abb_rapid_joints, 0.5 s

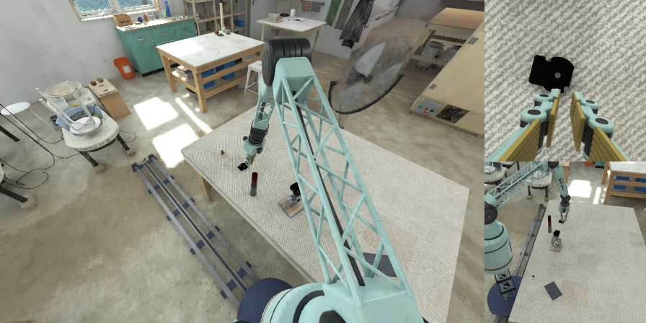R joints -20 68 89 20 18 -55, 835 337 63, 5 13 -99, 84 -54 -3, 17. Torso joints 349. Base. Head 12 50. Camera 56 226 1014, 63 13 -77, 21 -98 0
MoveAbsJ [-20.5,68.2,89.5,19.9,17.9,-55.2], vmax, fine, tool0;
g_MoveTo 17.4;
Set_torso [349.2];
Set_base [0.0,0.0,0.0];
Set_head [12.0,50.1];

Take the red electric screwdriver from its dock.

MoveAbsJ [-19.5,63.4,89.1,18.6,26.4,-67.9], vmax, fine, tool0;
g_MoveTo 31.4;
